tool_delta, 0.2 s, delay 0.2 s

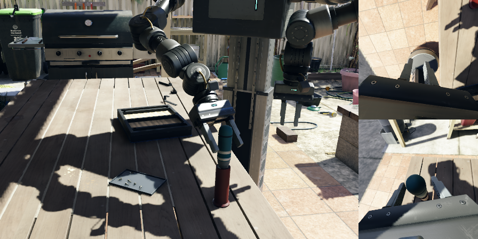R 128 363 816, 37 66 -65, -87 0 -50, 67. L 343 363 995, 0 100 0, -97 0 24, 28. Base. Camera 543, 1 34 94, 100 -2 0

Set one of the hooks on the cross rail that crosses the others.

R500500457500500500503 L500500500 B500500500
